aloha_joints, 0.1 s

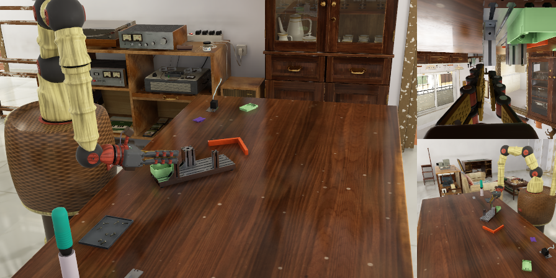R joints 48 27 48 102 88 75 1, 490 -107 110, 70 66 -26, -69 72 -2, 6. Torso joints 207. Base. Camera 1052 -1520 809, -27 88 -39, 96 27 -4
[0.838, 0.473, 0.838, 1.781, 1.531, 1.311, 0.022, 0.04, 0.207, 0.000, 0.000, 0.000]

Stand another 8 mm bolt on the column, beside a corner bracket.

[0.841, 0.472, 0.837, 1.782, 1.525, 1.311, 0.024, 0.03, 0.207, 0.000, 0.000, 0.000]
